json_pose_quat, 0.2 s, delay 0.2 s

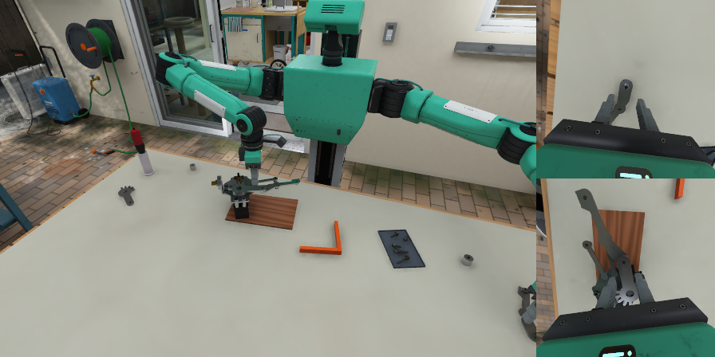R 492 -138 933, 1 1 -100, 93 38 1, 34. L 634 663 810, 1 -1 -100, 16 -99 1, 41. Base. Camera 1177 195 1510, -73 -31 -61, -37 93 -3
{"right": {"position": [0.492, -0.138, 0.933], "rotation": [0.001, 0.559, 0.829, 0.005], "gripper": 0.034}, "left": {"position": [0.634, 0.663, 0.810], "rotation": [0.006, 0.997, 0.080, 0.006], "gripper": 0.041}, "base": [0.000, 0.000, 0.000]}

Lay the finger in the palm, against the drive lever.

{"right": {"rotation": [0.002, 0.559, 0.829, 0.005]}, "left": {"position": [0.634, 0.663, 0.794], "rotation": [0.002, 0.997, 0.080, 0.006]}}
